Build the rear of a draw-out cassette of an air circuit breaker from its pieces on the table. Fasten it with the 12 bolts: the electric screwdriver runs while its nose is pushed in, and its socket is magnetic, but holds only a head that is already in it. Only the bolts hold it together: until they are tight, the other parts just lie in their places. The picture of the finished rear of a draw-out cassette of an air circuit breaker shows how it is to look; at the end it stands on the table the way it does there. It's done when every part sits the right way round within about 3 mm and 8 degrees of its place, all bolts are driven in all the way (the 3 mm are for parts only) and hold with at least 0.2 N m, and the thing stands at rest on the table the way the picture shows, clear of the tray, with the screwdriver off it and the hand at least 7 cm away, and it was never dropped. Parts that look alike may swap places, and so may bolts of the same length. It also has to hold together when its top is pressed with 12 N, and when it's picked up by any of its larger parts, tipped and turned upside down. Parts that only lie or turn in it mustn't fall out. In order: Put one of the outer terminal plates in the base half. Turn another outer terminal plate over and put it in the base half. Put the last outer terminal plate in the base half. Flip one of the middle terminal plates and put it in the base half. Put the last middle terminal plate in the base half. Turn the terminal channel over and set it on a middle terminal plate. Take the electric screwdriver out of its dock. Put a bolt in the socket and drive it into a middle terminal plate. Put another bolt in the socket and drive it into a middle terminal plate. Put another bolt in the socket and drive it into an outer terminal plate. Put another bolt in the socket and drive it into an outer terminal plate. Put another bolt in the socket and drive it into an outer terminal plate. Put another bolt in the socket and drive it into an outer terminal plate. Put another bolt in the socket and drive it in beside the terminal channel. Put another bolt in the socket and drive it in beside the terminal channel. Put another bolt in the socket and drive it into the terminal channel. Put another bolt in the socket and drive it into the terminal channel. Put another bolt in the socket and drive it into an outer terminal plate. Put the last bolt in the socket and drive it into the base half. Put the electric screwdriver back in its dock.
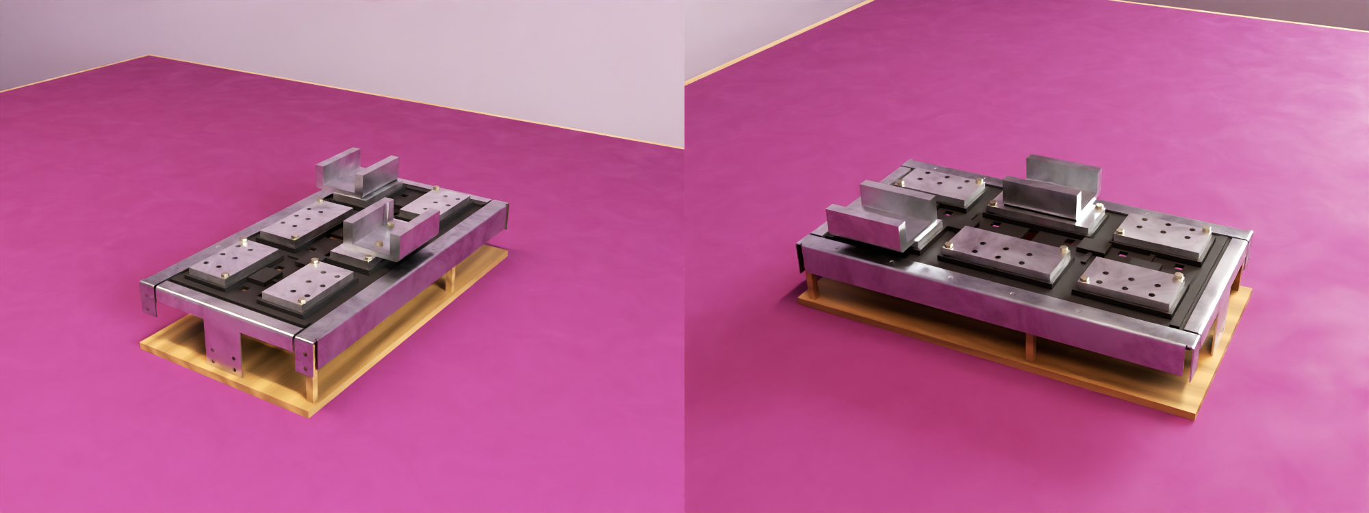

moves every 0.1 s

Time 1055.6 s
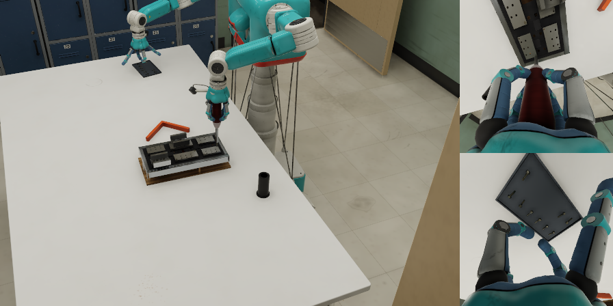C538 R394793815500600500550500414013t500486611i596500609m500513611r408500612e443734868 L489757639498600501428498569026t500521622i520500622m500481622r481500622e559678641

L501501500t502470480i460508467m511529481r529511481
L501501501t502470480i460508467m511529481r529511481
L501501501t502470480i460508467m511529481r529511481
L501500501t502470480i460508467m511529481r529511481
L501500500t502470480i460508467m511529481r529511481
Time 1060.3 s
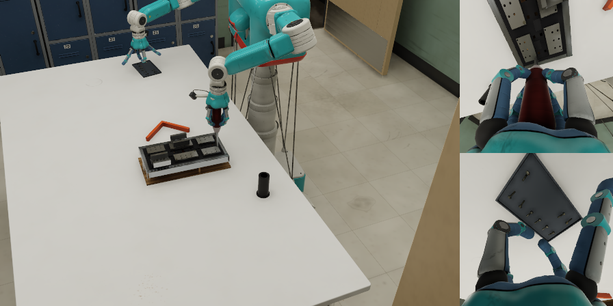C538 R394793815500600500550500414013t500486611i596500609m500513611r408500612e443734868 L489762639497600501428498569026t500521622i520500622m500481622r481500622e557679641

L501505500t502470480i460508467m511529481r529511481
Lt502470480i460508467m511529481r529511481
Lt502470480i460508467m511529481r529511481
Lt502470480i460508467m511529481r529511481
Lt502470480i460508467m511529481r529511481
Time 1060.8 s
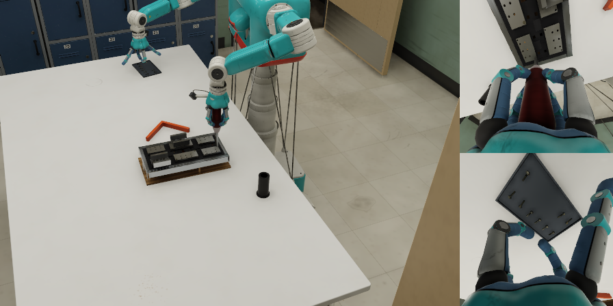C538 R394793815500600500550500414013t500486611i596500609m500513611r408500612e443734868 L489762639497600501428498569026t500521622i520500622m500481622r481500622e557679641

L502505500t502470480i460508467m511529481r529511481
Lt502470480i460508468m511529481r529511482
Lt502470480i460508468m511529481r529511482
L501505500t502470480i460508467m511529481r529511481
Lt502470480i460508467m511529481r529511481
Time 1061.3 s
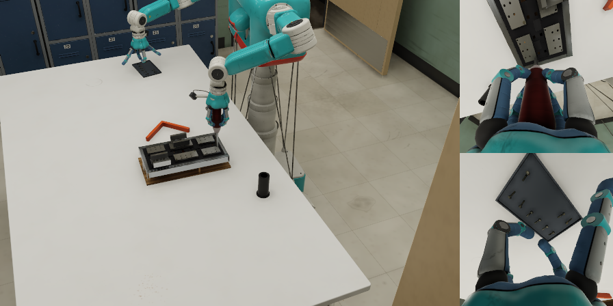C538 R394793815500600500550500414013t500486611i596500609m500513611r408500612e443734868 L489762639497600501428498569026t500521622i520500622m500481622r481500622e557679641

Lt502470480i460508468m511529481r529511482
Lt502470480i460508468m511529481r529511482
L501505500t502470480i460508468m511529481r529511482
Lt502470480i460508467m511529481r529511481
Lt502470480i460508467m511529481r529511481
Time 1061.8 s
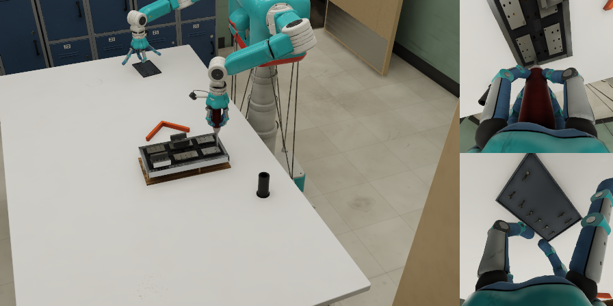C538 R394793815500600500550500414013t500486611i596500609m500513611r408500612e443734868 L489762639497600501428498569026t500521622i520500622m500481622r481500622e557679641

Lt502470480i460508468m511529481r529511482
L502505500t502470480i460508468m511529481r529511482
Lt502470480i460508468m511529481r529511482
Lt502470480i460508468m511529481r529511482
Lt502470480i460508468m511529481r529511482
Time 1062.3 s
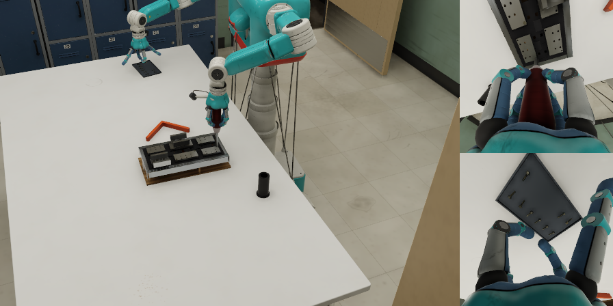C538 R394793815500600500550500414013t500486611i596500609m500513611r408500612e443734868 L489762639497600500427497569026t500521622i520500622m500481622r481500622e557679641

L502505500500501499500t502469479i458507463m511530481r529511481
Lt502470480i460508467m511530481r529511481
Lt502470480i460508467m511530481r529511481
Lt502470480i460508468m511530481r529511482
Lt502470480i460508468m511530481r529511482
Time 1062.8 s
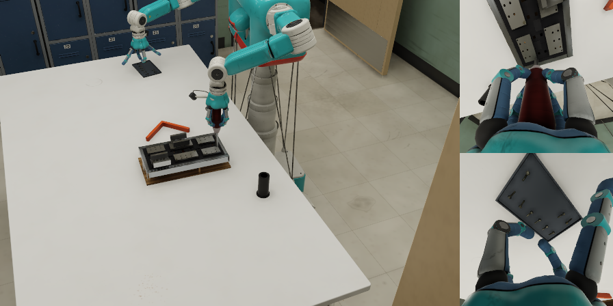C538 R394793815500600500550500414013t500486611i596500609m500513611r408500612e443734868 L489762639497600500428498569026t500521622i520500622m500481622r481500622e556679641

Lt502470480i460508467m511529481r529511481
Lt502470480i460508467m511529481r529511481
Lt502470480i460508467m511530481r529511481
Lt502470480i460508467m511529481r529511481
Lt502470480i460508468m511529481r529511482
Lt502470480i460508468m511529481r529511482
Lt502470480i460508467m511529481r529511481
Lt502470480i460508467m511529481r529511481
Lt502470480i460508467m511529481r529511481
Lt502470480i460508467m511529481r529511481
Lt502470480i460508467m511529481r529511481
Lt502470480i460508467m511529481r529511481
Lt502470480i460508467m511529481r529511481
Lt502470480i460508467m511529481r529511481
Lt502470480i460508467m511529481r529511481
R500500499 Lt502470480i460508467m511529481r529511481
R501502499500501500500 Lt502470480i460508467m511529481r529511481
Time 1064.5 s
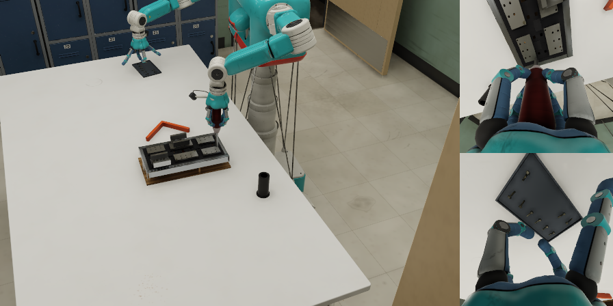C538 R394793815500600500550500414013t500486611i596500609m500513611r408500612e443734868 L489762639497600500428498569026t500521622i520500622m500481622r481500622e556679641

R501506499500502500500 Lt502470480i460508467m511529481r529511481
R501510499500502500500 Lt502470480i460508467m511529481r529511481
R501514499500503500500 Lt502470480i460508467m511529481r529511481
R501517498500504500500 Lt502470480i460508467m511529481r529511481
R501517498500504500500 Lt502470480i460508467m511529481r529511481
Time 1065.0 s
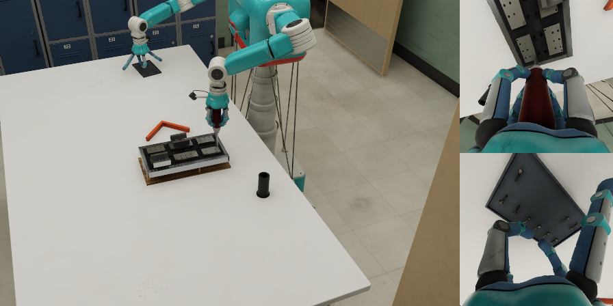C538 R394801815500600500545500411013t500486611i596500609m500513611r408500612e444737866 L489762639497600500428498569026t500521622i520500622m500481622r481500622e556679641

R501514499 Lt502470480i460508467m511529481r529511481
R501510500500501500500 Lt502470480i460508467m511529481r529511481
R500507500500501500500 Lt502470480i460508467m511529481r529511481
R500505499 Lt502470480i460508467m511529481r529511481
R500502499 Lt502470480i460508467m511529481r529511481
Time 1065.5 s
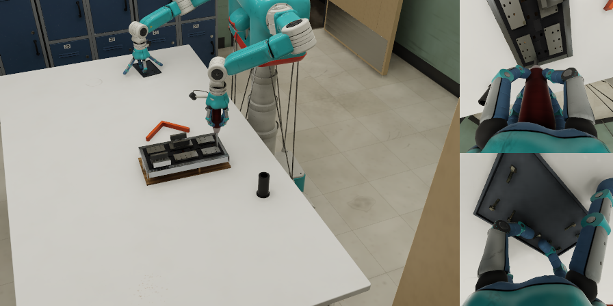C538 R394807815500600500543500410013t500486611i596500609m500513611r408500612e445740864 L489762639497600500428498569026t500521622i520500622m500481622r481500622e556679641

R500500499 Lt502470480i460508467m511529481r529511481
Lt502470480i460508467m511529481r529511481
Lt502470480i460508467m511529481r529511481
Lt502470480i460508467m511529481r529511481
Lt502470480i460508467m511529481r529511481
Lt502470480i460508467m511529481r529511481
Lt502470480i460508467m511529481r529511481
Lt502470480i460508467m511529481r529511481
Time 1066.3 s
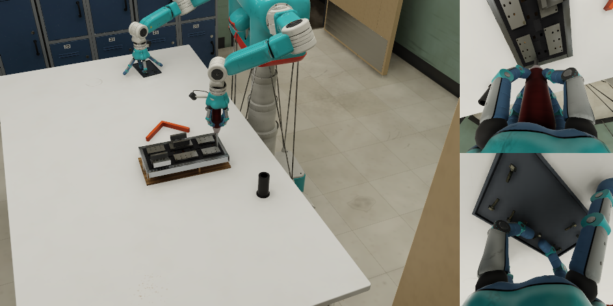C538 R394807814500600500544500410013t500486611i596500609m500513611r408500612e445740864 L489762639497600500428498569026t500521622i520500622m500481622r481500622e556679641

R500500500 Lt502470480i460508467m511529481r529511481
R500501500 Lt502470480i460508467m511529481r529511481
R501502500 Lt502470480i460508467m511529481r529511481
L502506500t502470480i460508467m511529481r529511481
R501502500t500500501 Lt502470480i460508467m511529481r529511481
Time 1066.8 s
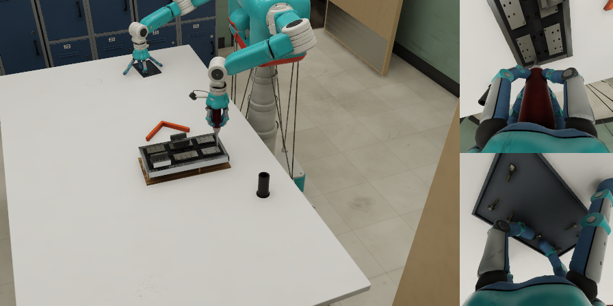C538 R394807814500600499544499410013t500487610i596500609m500513611r408500612e445740864 L489763639497600500428498569026t500521622i520500622m500481622r481500622e556679641

Lt502470480i460508468m511529481r529511482
Lt502470480i460508468m511529481r529511482
Lt502470480i460508467m511529481r529511481
Lt502470480i460508467m511529481r529511481
Rt500500502 Lt502470480i460508467m511529481r529511481
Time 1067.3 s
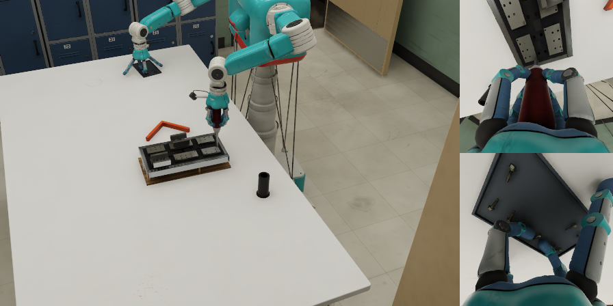C538 R394807814500600499544499410012t500487610i596500609m500513611r408500612e445740864 L489763639497600500428498569026t500521622i520500622m500481622r481500622e556679641

Lt502470480i460508468m511529481r529511482
Rm500501502 Lt502470480i460508468m511529481r529511482
Rt500499502 Lt502470480i460508467m511529481r529511481
Lt502470480i460508467m511529481r529511481
Rt500498502 Lt502470480i460508467m511529481r529511481
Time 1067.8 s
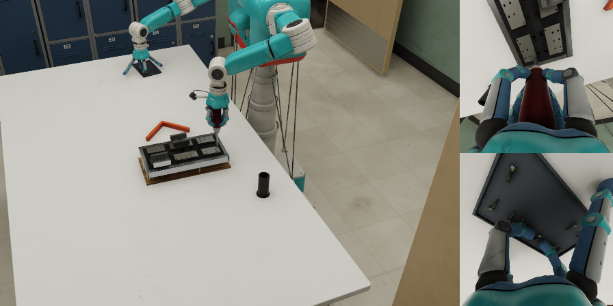C538 R394807815500600499544500410012t500488611i596500609m500513611r408500612e445740864 L489763639497600500428498569026t500521622i520500622m500481622r481500622e556679641

Lt502470480i460508468m511529481r529511482
Lt502470480i460508468m511529481r529511482
Lt502470480i460508467m511529481r529511481
Rt500498502 Lt502470480i460508467m511529481r529511481
Lt502470480i460508467m511529481r529511481
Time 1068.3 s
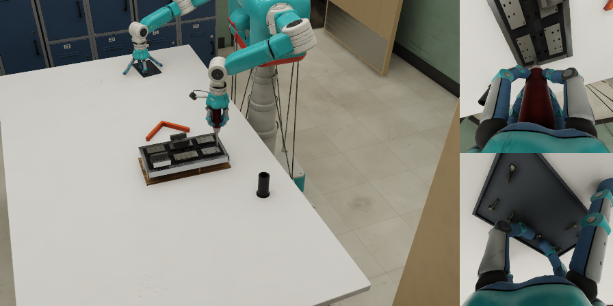C538 R394807814500600499544500410012t500488611i596500609m500513611r408500612e445740864 L489763639497600500428498569026t500521622i520500622m500481622r481500622e556679641

Rm500502502 Lt502470480i460508468m511529481r529511482
Rt500497502 Lt502470480i460508468m511529481r529511482
Lt502470480i460508467m511529481r529511481
Lt502470480i460508467m511529481r529511481
Lt502470480i460508467m511529481r529511481
Rm500503502 Lt502470480i460508468m511529481r529511482
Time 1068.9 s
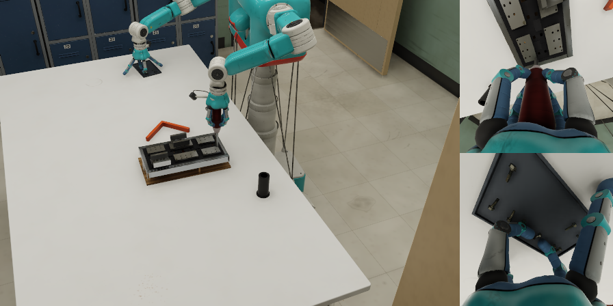C538 R394807814500600499544500410012t500487611i596500609m500512611r408500612e445740864 L489763639497600500428498569026t500521622i520500622m500481622r481500622e556679641

Rt500497502 Lt502470480i460508468m511529481r529511482
Lt502470480i460508467m511529481r529511481
Lt502470480i460508467m511529481r529511481
Rm500504502 Lt502470480i460508467m511529481r529511481
Lt502470480i460508467m511529481r528511482
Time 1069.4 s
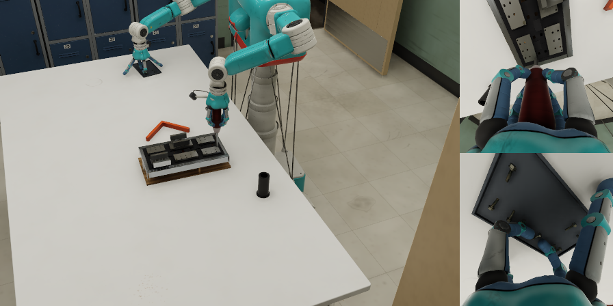C538 R394807814500600499544499410012t500487611i596500609m500513611r408500612e445740864 L489763639497600500428498569026t500521622i520500622m500481622r481500622e556679641

Lt502470480i460508467m511529481r528511482
Lt502470479i460508467m511529481r529511481
Rt500497503 Lt502470479i460508467m511529481r529511481
Lt502470480i460508467m511529481r529511482
Lt502470480i460508467m511529481r528511481
Lt502470480i460508467m511529481r529511481
Lt502470480i460508467m511529481r529511481
Rt500504501m500496501r496500496 Lt502470480i460508467m511529481r528511482
R500502500 Lt502470480i460508467m511529481r528511482
Rt500504500m500495500 Lt502470480i460508467m511529481r528511482
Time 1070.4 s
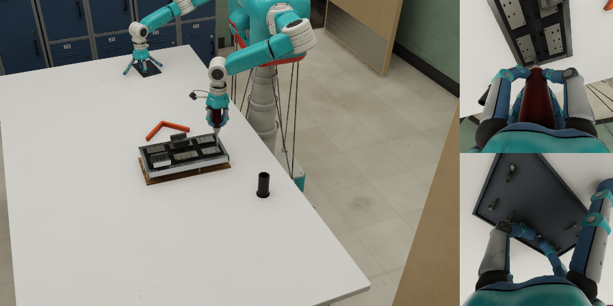C538 R394807814500600499544500410007t500490611i596500609m500511611r408500612e445740864 L489763639497600500428498569026t500521622i520500622m500481622r481500622e556679641

R501501500t500505500m500495500 Lt502470480i460508467m511529481r528511482
Rm500495500 Lt502470480i460508467m511529481r528511482
Rt500504501 Lt502470480i460508467m511529481r528511482
Rt500499500m500500501 Lt502470480i460508467m511529481r528511482
Rt500502497i499500500m500496496r497500497 Lt502470480i460508467m511529481r528511482
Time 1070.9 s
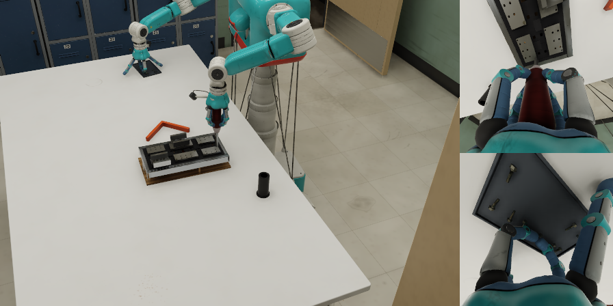C538 R394807815500600499544500410000t500495611i596500609m500506611r408500612e445740864 L489763639497600500428498569026t500521622i520500622m500481622r481500622e556679641

Rt500504497i499500501m500494496r498500498 Lt502470480i460508467m511529481r528511482
Rt500504498i498500501m500495497 Lt502470480i460508467m511529481r528511482
Rr498500498 Lt502470480i460508467m511529481r528511482
Rr498500498 Lt502470480i460508467m511529481r528511482
R501499499i498500502 Lt502470480i460508467m511529481r528511482
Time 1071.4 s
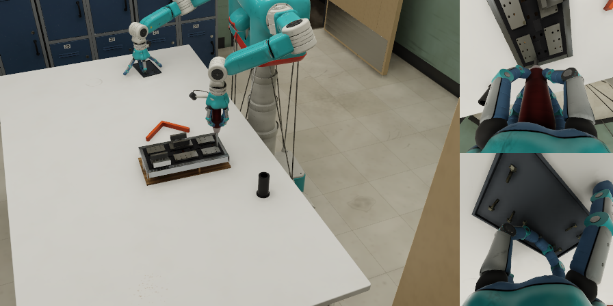C538 R394807815500600499544500410000t500495610i593500611m500506610r410500614e445740864 L489763639497600500428498569026t500521622i520500622m500481622r481500622e556679641

R501497500i498500502 Lt502470480i460508467m511529481r528511482
R501495500t500504498m500494496 Lt502470480i460508467m511529481r528511482
R500492500t500504497i497500502m500493495r497500498 Lt502470480i460508467m511529481r528511482
R500491499t500504497m500492495 Lt502470480i460508467m511529481r528511482
R500492499t500505497m500491494 Lt502470480i460508467m511529481r528511482
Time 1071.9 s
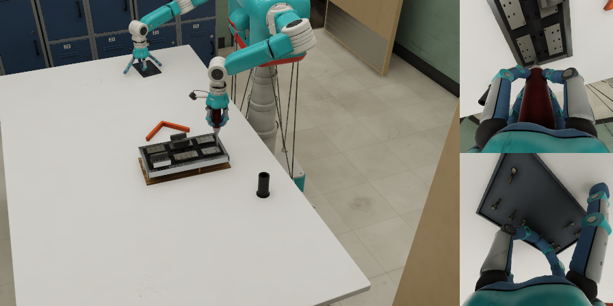C538 R394805815500600500544500410000t500495611i590500614m500506611r409500614e445739865 L489763639497600500428498569026t500521622i520500622m500481622r481500622e556679641

Rt500505496i499500501m500490493r499500499 Lt502470480i460508467m511529481r528511482
R499497500t500506495i498500501m500490492 Lt502470480i460508467m511529481r528511482
Rt500507494m500489491 Lt502470480i460508467m511529481r528511482
Ri498500501m500488490 Lt502470480i460508467m511529481r528511482
Rt500508494i499500501r499500499 Lt502470480i460508467m511529481r528511482
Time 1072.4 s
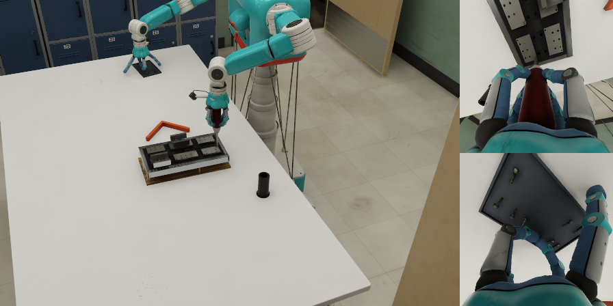C538 R394804815500600500544499410000t500495611i587500615m500506611r411500615e445739865 L489763639497600500428498569026t500521622i520500622m500481622r481500622e556679641

Rt500508493i499500501m500487489 Lt502470480i460508467m511529481r528511482
Rt500509493i498500501m500486488 Lt502470480i460508467m511529481r528511482
Rt500509492i498500501m500485487 Lt502470480i460508467m511529481r528511482
Ri498500501m500485486r498500498 Lt502470480i460508467m511529481r528511482
Rt500510491i499500501m500484485 Lt502470480i460508467m511529481r528511482
Ri499500501m500483485 Lt502470480i460508467m511529481r528511482
Rt500511490i498500501m500483484r498500498 Lt502470480i460508467m511529481r528511482
Ri498500501m500482483 Lt502470480i460508467m511529481r528511482
Rt500512489i498500501m500481482 Lt502470480i460508467m511529481r528511482
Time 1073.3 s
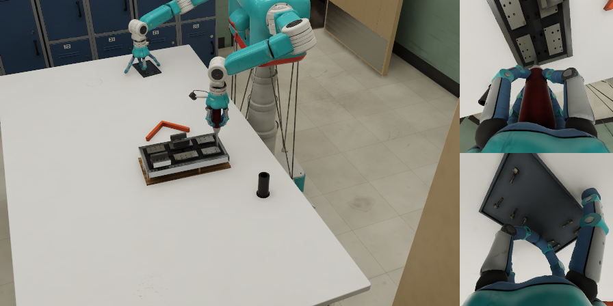C538 R394804815500600500544500410000t500496611i583500618m500506611r415500618e445739865 L489763639497600500428498569026t500521622i520500622m500481622r481500622e556679641

Rr497500498 Lt502470480i460508467m511529481r528511482
Ri498500501m500480481 Lt502470480i460508467m511529481r528511482
Rt500513488m500480480 Lt502470480i460508467m511529481r528511482
Rt500510491m500484485 Lt502470480i460508467m511529481r528511482
Rt500508494i501500500m500487489 Lt502470480i460508467m511529481r528511482
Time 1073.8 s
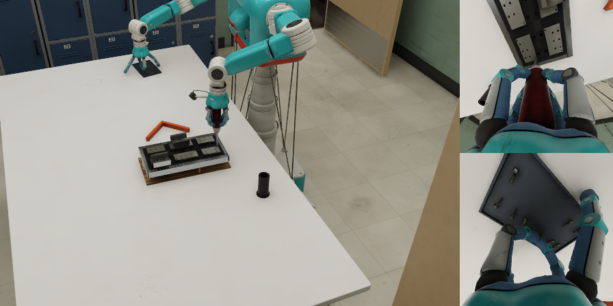C538 R394804815500600500544500410000t500496611i581500619m500504610r412500616e445739865 L489763639497600500428498569026t500521622i520500622m500481622r481500622e556679641

Rt500505496i502500499m500492493r498500499 Lt502470480i460508467m511529481r528511482
Rt500502498i504500498m500498498r497500498 Lt502470480i460508467m511529481r528511482
Rt500503498i505500497m500497498r496500497 Lt502470480i460508467m511529481r528511482
Ri506500496 Lt502470480i460508467m511529481r528511482
Ri505500497r497500498 Lt502470480i460508467m511529481r528511482
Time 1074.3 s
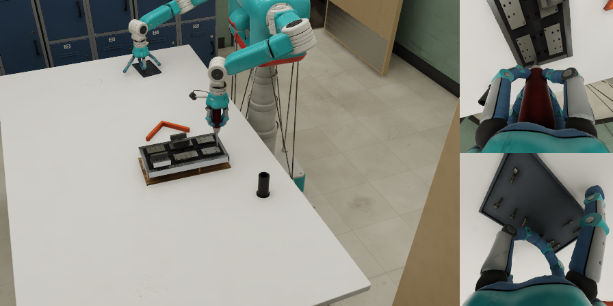C538 R394804815500600500544500410000t500497610i587500615m500504610r409500613e445739865 L489763639497600500428498569026t500521622i520500622m500481622r481500622e556679641

Rt500503498m500495497 Lt502470480i460508467m511529481r528511482
Rt500503497i501500499m500494496 Lt502470480i460508467m511529481r528511482
Rt500504497 Lt502470480i460508467m511529481r528511482
Rt500505497m500493495 Lt502470480i460508467m511529481r528511482
Rt500505496i499500501m500492494r500500499 Lt502470480i460508467m511529481r528511482
Rt500506496m500491494 Lt502470480i460508467m511529481r528511482
Rt500506495i498500501m500490493 Lt502470480i460508467m511529481r528511482
Rt500507495i498500501m500490492r499500499 Lt502470480i460508467m511529481r528511482
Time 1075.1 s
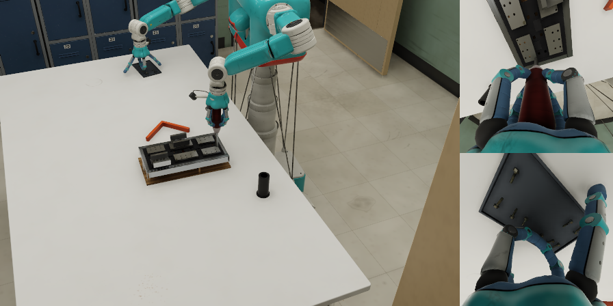C538 R394804815500600500544500410000t500498610i587500615m500503610r412500615e445739865 L489763639497600500428498569026t500521622i520500622m500481622r481500622e556679641

Rt500507494i498500501m500489491 Lt502470480i460508467m511529481r528511482
Rt500508493i499500501m500488490 Lt502470480i460508467m511529481r528511482
Rt500508493i499500501m500487489 Lt502470480i460508467m511529481r528511482
Rt500509493i498500501r498500498 Lt502470480i460508467m511529481r528511482
Rt500509492i498500501m500486488 Lt502470480i460508467m511529481r528511482
Rt500510491i498500501m500485487 Lt502470480i460508467m511529481r528511482
Rr497500498 Lt502470480i460508467m511529481r528511482
Ri499500501 Lt502470480i460508467m511529481r528511482
Lt502470480i460508467m511529481r528511482
Rt500510491i499500501m500485486 Lt502470480i460508467m511529481r528511482
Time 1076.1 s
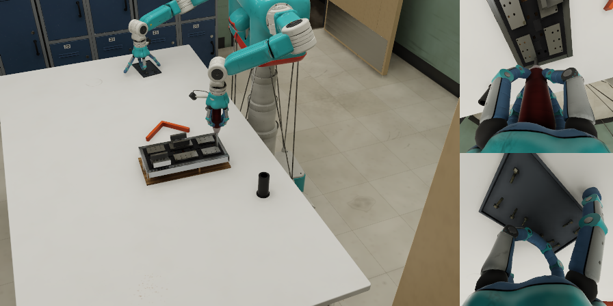C538 R394804815500600500544500410000t500498610i584500618m500503610r411500615e445739865 L489763639497600500428498569026t500521622i520500622m500481622r481500622e556679641

Rt500511490m500484485 Lt502470480i460508467m511529481r528511482
Ri499500501m500483485r501500500 Lt502470480i460508467m511529481r528511482
Ri499500501m500483484 Lt502470480i460508467m511529481r528511482
Rt500511490i499500500 Lt502470480i460508467m511529481r528511482
Ri501500499r504500502 L502505500t502470480i460508467m511529481r528511482
Rt500512489i501500499r506500503 L502504500t502470480i460508467m511529481r528511482
Ri499500500m500482483r505500503 L502501500t502470480i460508467m511529481r528511482
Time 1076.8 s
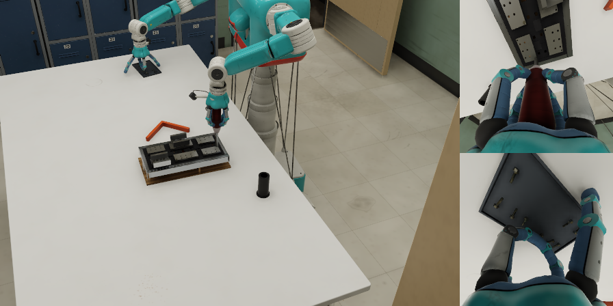C538 R394804815500600500544500410000t500498610i583500618m500502610r415500617e445739865 L489762639497600500428498569026t500521622i520500622m500481622r481500622e557679641

Ri498500501r503500502 L502498500t502470480i460508467m511529481r528511482
Ri498500501r502500502 L502492500t502470480i460508467m511529481r528511482
Rt500512488m500482482 L502487500t502470480i460508467m511529481r528511482
Rt500513488i499500501m500481482 L501482501t502470480i460508467m511529481r528511482
Ri499500501m500481481 L500480501t502470480i460508467m511530481r528511482
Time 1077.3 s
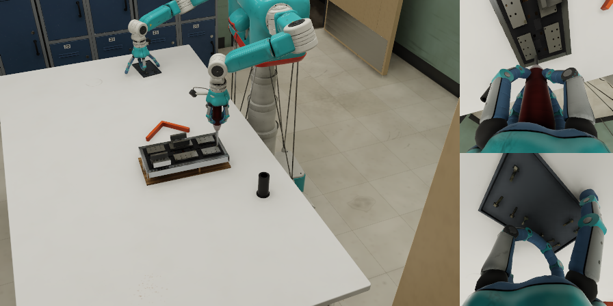C538 R394804814500600500544500410000t500498610i581500619m500502610r419500619e444739865 L489758639498600501428498569026t500521622i520500622m500481622r481500622e558678641

L500485501t502470480i460508467m511530481r528511482
Rt500512489m500482483 L500489500t502470480i460508467m511530481r528511482
L501493500t502470480i460508467m511530481r528511482
Lt502470480i460508467m511530481r528511482
R501498500r500500499 Lt502470480i460508467m511530481r528511482
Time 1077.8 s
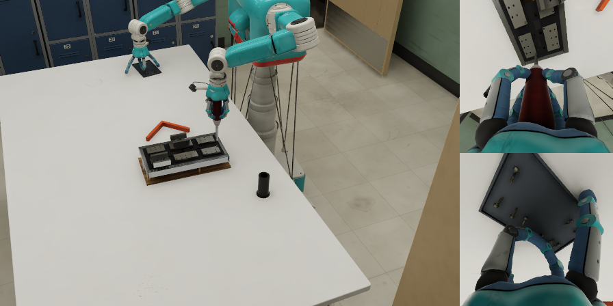C538 R394804815500600500543500410000t500498610i581500620m500502610r419500620e445739865 L489754639498600501428498569026t500521622i520500622m500481622r481500622e559678642

Lt502470480i460508467m511530481r528511482
Lt502470480i460508467m511530481r528511482
Rr499500500 Lt502470480i460508467m511530481r528511482
Lt502470480i460508467m511530481r528511482
Lt502470480i460508467m511530481r528511482
Lt502470480i460508467m511530481r528511482
Rr501500500 Lt502470480i460508467m511530481r528511482
Lt502470480i460508467m511530481r528511482
Lt502470480i460508467m511530481r528511482
Lt502470480i460508467m511530481r528511482
Lt502470480i460508467m511530481r528511482
Lt502470480i460508467m511530481r528511482
Lt502470480i460508467m511530481r528511482
Lt502470480i460508467m511530480r528511482
Lt502470480i460508467m511530480r528511482
Lt502470480i460508467m511530480r528511482
Lt502470480i460508467m511530481r528511482
Lt502470480i460508467m511530480r528511482
Lt502470480i460508467m511530480r528511482
Lt502470480i460508467m511530480r528511482
Lt502470480i460508467m511530480r528511482
Lt502470480i460508467m511530480r528511482
Lt502470480i460508467m511530480r528511482
Lt502470480i460508467m511530480r528511482
Lt502470480i460508467m511530480r528511482
Lt502470480i460508467m511530480r528511482
Lt502470480i460508467m511530480r528511482
Lt502470480i460508467m511530480r528511482
Lt502470480i460508467m511530480r528511482
Lt502470480i460508467m511530480r528511482
Lt502470480i460508467m511530480r528511482
Lt502470480i460508467m511530480r528511482
Lt502470480i460508467m511530480r528511482
Lt502470480i460508467m511530480r528511482
Lt502470480i460508467m511530480r528511482
Lt502470480i460508467m511530480r528511482
Lt502470480i460508467m511530480r528511482
Lt502470480i460508467m511530480r528511482
Lt502470480i460508467m511530480r528511482
Lt502470480i460508467m511530480r528511482
Lt502470480i460508467m511530480r528511482
Lt502470480i460508467m511530480r528511482
Lt502470480i460508467m511530480r528511482
Lt502470480i460508467m511530480r528511482
Lt502470480i460508467m511530480r528511482
Lt502470480i460508467m511530480r528511482
Lt502470480i460508467m511530480r528511482
Lt502470480i460508467m511530480r528511482
Lt502470480i460508467m511530480r528511482
Lt502470480i460508467m511530480r528511482
Lt502470480i460508467m511530480r528511482
Lt502470480i460508467m511530480r528511482
Lt502470480i460508467m511530480r528511482
Lt502470480i460508467m511530480r528511482
Lt502470480i460508467m511530480r528511482
Lt502470480i460508467m511530480r528511482
Lt502470480i460508467m511530480r528511482
Lt502470480i460508467m511530480r528511482
Lt502470480i460508467m511530480r528511482
Lt502470480i460508467m511530480r528511482
Lt502470480i460508467m511530480r528511482
Lt502470480i460508467m511530480r528511482
Lt502470480i460508467m511530480r528511482
Lt502470480i460508467m511530480r528511482
Lt502470480i460508467m511530480r528511482
Lt502470480i460508467m511530480r528511482
Lt502470480i460508467m511530480r528511482
Lt502470480i460508467m511530480r528511482
Lt502470480i460508467m511530480r528511482
Lt502470480i460508467m511530480r528511482
Lt502470480i460508467m511530480r528511482
Lt502470480i460508467m510530480r528511482
Lt502470480i460508467m510530480r528511482
Lt502470480i460508467m510530480r528511482
Lt502470480i460508467m510530480r528511482
Lt502470480i460508467m510530480r528511482
Lt502470480i460508467m510530480r528511482
Lt502470480i460508467m510530480r528511482
Lt502470480i460508467m510530480r528511482
Lt502470480i460508467m510530480r528511482
Lt502470480i460508467m510530480r528511482
Lt502470480i460508467m510530480r528511482
Lt502470480i460508467m510530480r528511482
Lt502470480i460508467m510530480r528511482
Lt502470480i460508467m510530480r528511482
Lt502470480i460508467m510530480r528511482
Lt502470481i460508467m510530480r528511482
Lt502470481i460508467m510530480r528511482
Rt500509492m500486488 Lt502470480i460508467m510530480r528511482
R501499500t500507495m500489492 Lt502470480i460508467m510530480r528511482
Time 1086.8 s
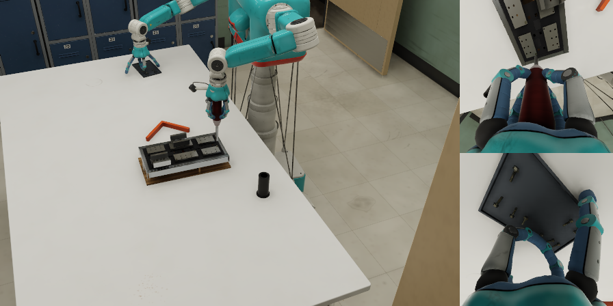C538 R394804814500600500544500410000t500498610i581500620m500502610r420500619e445739865 L489754639498600501428498569026t500521622i520500622m500481622r481500622e559678641

R501500500t500505496m500492494 Lt502470480i460508467m510530480r528511482
R501501501t500504497m500494496 Lt502470480i460508467m510530480r528511482
R501501501t500503498i501500499m500495497r499500500 Lt502470480i460508467m510530480r528511482
R501502501t500502498i503500498m500496497r497500499 Lt502470480i460508467m510530480r528511482
R501502500t500502498i504500497m500496498r496500498 Lt502470480i460508467m510530480r528511482
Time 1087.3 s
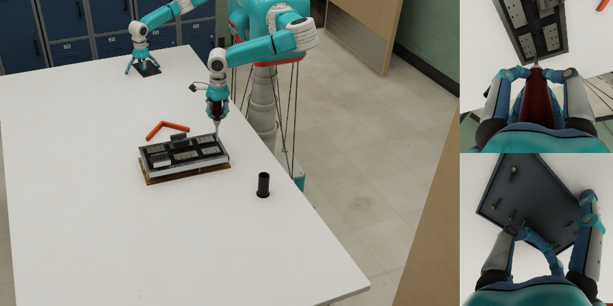C538 R394806815500600500543500410000t500497611i582500619m500503611r417500618e445739865 L489754639498600501428498569026t500521622i520500622m500481622r481500622e559678641

R501502500t500502498i505500497m500497498r495500497 Lt502470480i460508467m510530480r528511482
R500501500i505500497r496500497 Lt502470480i460508467m510530480r528511482
Rr496500497 Lt502470480i460508467m510530480r528511482
Ri503500498 Lt502470480i460508467m510530480r528511482
Lt502470480i460508467m510530480r528511482
